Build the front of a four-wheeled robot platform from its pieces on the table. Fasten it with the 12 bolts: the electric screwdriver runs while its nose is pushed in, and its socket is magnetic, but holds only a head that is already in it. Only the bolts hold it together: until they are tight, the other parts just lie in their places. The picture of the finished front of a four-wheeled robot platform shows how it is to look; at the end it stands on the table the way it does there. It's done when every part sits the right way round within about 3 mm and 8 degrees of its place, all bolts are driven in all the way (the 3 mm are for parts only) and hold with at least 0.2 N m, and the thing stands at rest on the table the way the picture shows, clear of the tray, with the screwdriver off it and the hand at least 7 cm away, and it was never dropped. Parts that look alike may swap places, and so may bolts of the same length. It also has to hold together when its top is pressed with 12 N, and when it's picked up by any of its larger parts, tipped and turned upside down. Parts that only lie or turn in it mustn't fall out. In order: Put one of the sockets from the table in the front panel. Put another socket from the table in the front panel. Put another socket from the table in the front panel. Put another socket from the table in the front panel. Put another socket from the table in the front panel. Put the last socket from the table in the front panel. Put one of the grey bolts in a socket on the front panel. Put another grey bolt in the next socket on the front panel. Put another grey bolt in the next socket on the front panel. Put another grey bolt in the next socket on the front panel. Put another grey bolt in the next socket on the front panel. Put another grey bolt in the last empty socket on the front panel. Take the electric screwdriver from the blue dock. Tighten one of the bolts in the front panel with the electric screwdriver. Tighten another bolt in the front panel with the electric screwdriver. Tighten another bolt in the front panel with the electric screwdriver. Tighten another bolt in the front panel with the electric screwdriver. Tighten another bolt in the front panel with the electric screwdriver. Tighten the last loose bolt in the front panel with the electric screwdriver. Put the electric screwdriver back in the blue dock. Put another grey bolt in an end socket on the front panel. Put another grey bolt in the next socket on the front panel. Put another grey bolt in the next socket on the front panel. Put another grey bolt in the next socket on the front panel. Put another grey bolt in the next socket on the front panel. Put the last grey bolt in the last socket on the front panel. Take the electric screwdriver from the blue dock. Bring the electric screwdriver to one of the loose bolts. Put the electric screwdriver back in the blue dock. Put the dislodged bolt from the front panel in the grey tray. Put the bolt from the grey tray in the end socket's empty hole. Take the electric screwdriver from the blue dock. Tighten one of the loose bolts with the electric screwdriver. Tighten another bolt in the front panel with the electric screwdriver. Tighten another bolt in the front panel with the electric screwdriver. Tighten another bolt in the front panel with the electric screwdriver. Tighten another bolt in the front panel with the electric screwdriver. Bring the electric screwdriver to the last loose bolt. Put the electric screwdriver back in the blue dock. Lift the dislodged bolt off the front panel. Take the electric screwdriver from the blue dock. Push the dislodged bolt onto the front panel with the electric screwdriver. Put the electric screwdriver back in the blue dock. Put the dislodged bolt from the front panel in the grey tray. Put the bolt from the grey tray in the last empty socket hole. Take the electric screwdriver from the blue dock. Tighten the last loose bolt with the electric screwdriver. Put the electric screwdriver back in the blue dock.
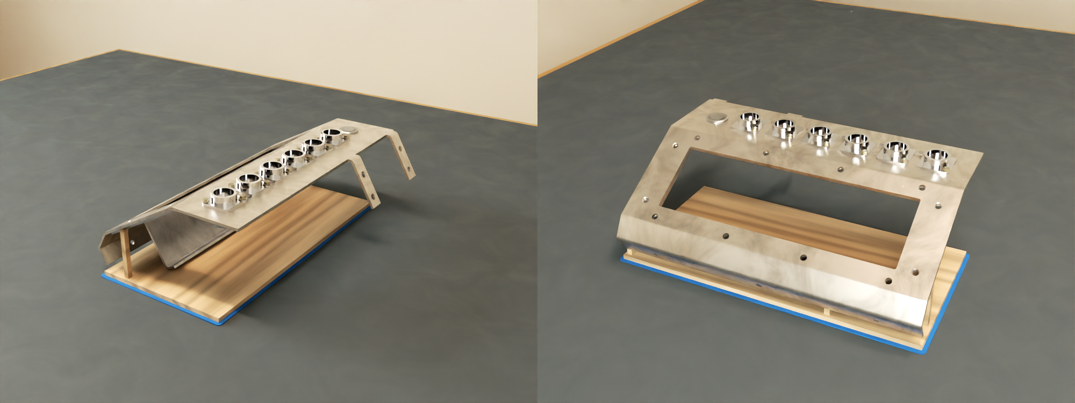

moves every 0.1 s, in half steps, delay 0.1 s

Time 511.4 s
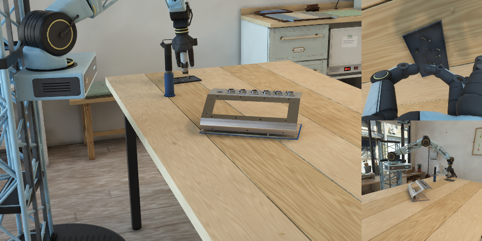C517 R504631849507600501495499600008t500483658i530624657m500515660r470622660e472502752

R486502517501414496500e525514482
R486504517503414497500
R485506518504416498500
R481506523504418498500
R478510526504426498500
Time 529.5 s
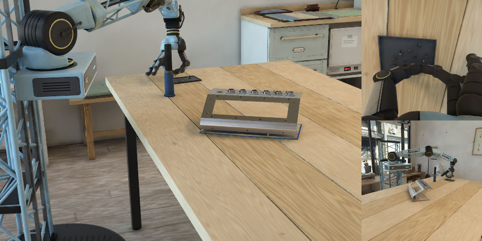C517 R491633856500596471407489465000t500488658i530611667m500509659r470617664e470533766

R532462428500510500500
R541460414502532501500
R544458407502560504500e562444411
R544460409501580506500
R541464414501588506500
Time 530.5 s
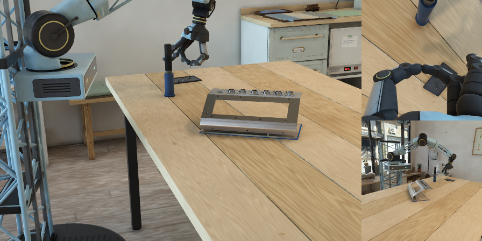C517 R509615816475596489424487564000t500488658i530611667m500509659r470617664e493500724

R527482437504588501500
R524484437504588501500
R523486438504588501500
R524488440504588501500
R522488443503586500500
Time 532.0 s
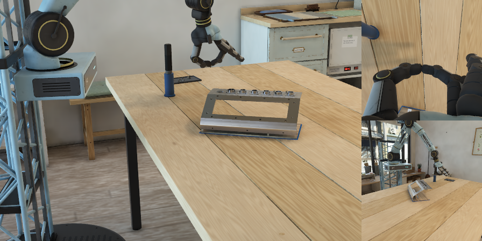C517 R529607772518595524597479509000t500488658i530611667m500509659r470617664e460454704

R513494466495558496500e460492542
R514494468495556496500e464496543
R517498464496558499500
R519498461496560499500
R519496461494562498500
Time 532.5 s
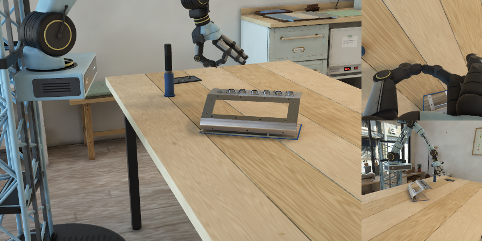C517 R533606762529595510587478457000t500488658i530611667m500509659r470617664e450452714

R522496455494568498500
R525496451494578498500e478526567
R529498443493586499500
R532500440494588501500
R531500438494586501500
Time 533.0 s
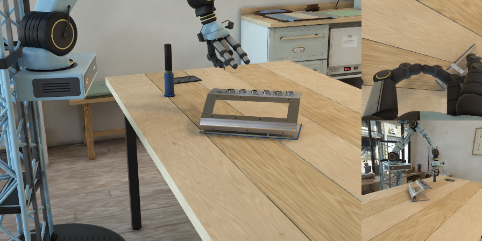C517 R540604748528595486539476411000t500488658i530611667m500509659r470617664e443457729

R534500432493586502500
R539500426495586503500
R544498419495586503500
R546498411495578503500
R546500405497566503500
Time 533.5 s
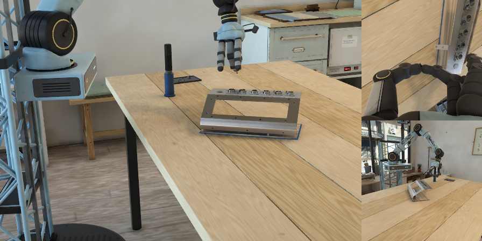C517 R550604729507594468462472412000t500488658i530611667m500509659r470617664e452469740

R545502402499546502500
R544500404499520502500
R543502408
R543506411
R536512426
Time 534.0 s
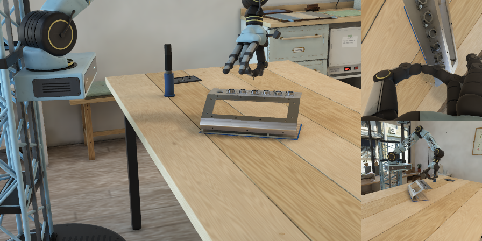C517 R562604704493594466435470431000t500488658i530611667m500509659r470617664e468477734

R521518453
R510516479
R504508493
hold
hold
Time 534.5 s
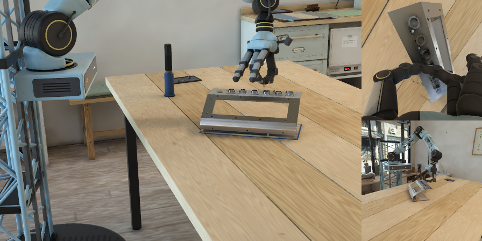C517 R567608692493594466435470430000t500488658i530611667m500509659r470617664e475480729

hold
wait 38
R498500499
R495504491
R493508486
R492510485
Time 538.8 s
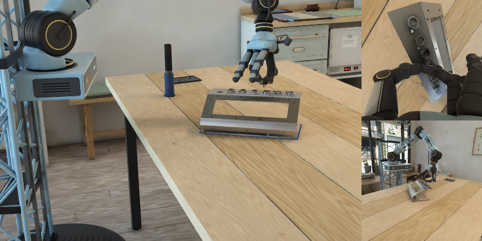C517 R567608691493594466435470430000t500488658i530611667m500509659r470617664e475480729

R493510489
R496508492
R498506496
R500504500
R500502500
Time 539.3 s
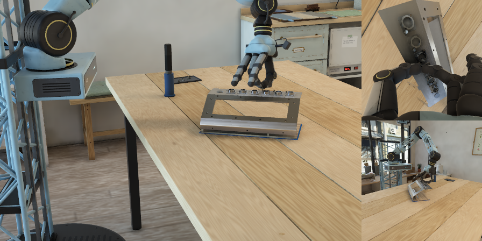C517 R565610689493594466435470430000t500488658i530611667m500509659r470617664e475480729

hold
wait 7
R501502498
hold
R501502498
R500502500
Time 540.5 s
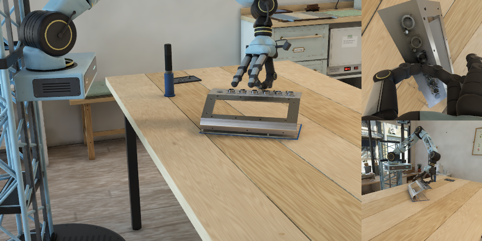C517 R566611689493594466435470430000t500488658i530611667m500509659r470617664e476481729

R500504500
R500506500
hold
hold
hold
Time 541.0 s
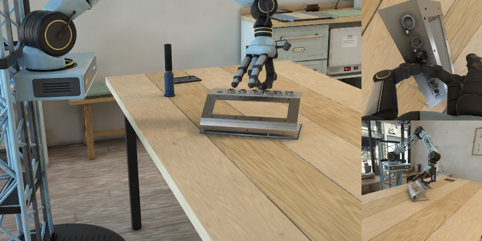C517 R566611689493594466435470430000t500488657i530611667m500509659r470617664e476481729

hold
hold
hold
hold
hold
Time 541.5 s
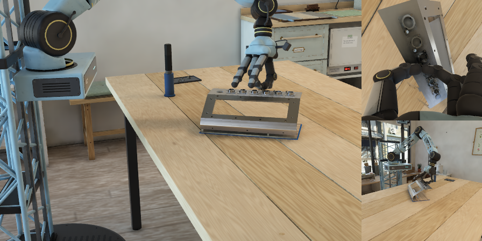C517 R566611689493594466435470430000t500488657i530611667m500509659r470617664e476481729

hold
R501502498
R501496498
R502488501501500498500
R504484511
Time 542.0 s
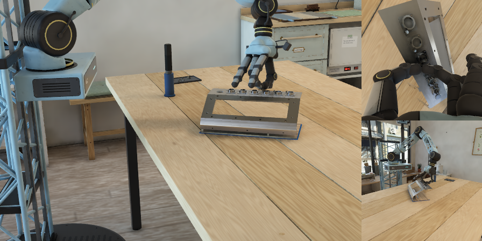C517 R566611689493594466435470430000t500488658i530611667m500509659r470617664e476481729

R504484517
R504490514
R502494510
hold
hold
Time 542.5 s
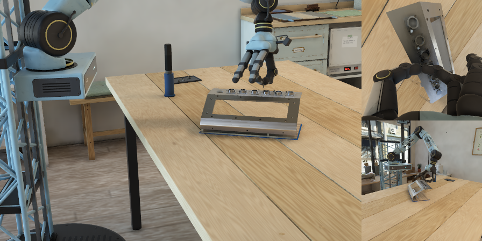C517 R567608692494594466435471430000t500488658i530611667m500509659r470617664e474480729

hold
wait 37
R500500497
R496502492
R495506488
R493508486
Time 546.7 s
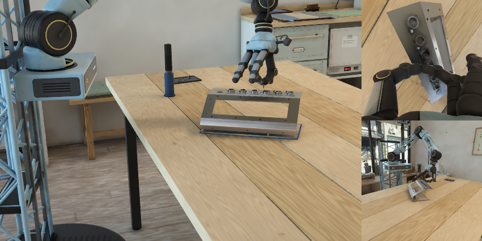C517 R567608691494594466435471430000t500488658i530611667m500509659r470617664e474480729

R495510488
R498508490
R501506496
R501504498
R500502500
